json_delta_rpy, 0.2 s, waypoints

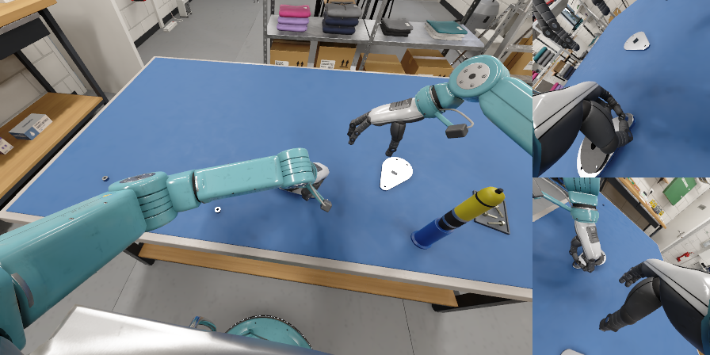R 597 -192 908, 1 0 -100, 34 94 0, 80, tips 16 1 126, 21 95 126, 4 97 125. L 515 -65 778, 0 0 -100, -87 49 0, 4, tips 17 -33 106, 19 -59 108, 6 -45 64. Base. Head 9 53. Camera 163 12 1300, 59 10 -80, 16 -99 0

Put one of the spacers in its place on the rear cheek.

{"right": {"grip": 0.84, "thumb": {"thumb_x": -0.1, "thumb_y": 0.0, "thumb_z": 0.0}, "index": {"index_x": 0.0, "index_y": 0.1, "index_z": 0.0}, "middle": {"middle_x": 0.0, "middle_y": 0.4, "middle_z": 0.0}}, "left": {"position": {"x": 0.0, "y": -0.5, "z": -6.1}, "rotation": {"roll": 0.0, "pitch": -0.1, "yaw": 0.0}, "grip": 0.00, "thumb": {"thumb_x": -0.1, "thumb_y": -2.0, "thumb_z": -1.0}, "index": {"index_x": 0.6, "index_y": 4.0, "index_z": -1.9}, "middle": {"middle_x": 0.0, "middle_y": 0.0, "middle_z": 0.1}}, "base": {"forward": 0.0, "left": 0.1, "turn_left": 0.0}}
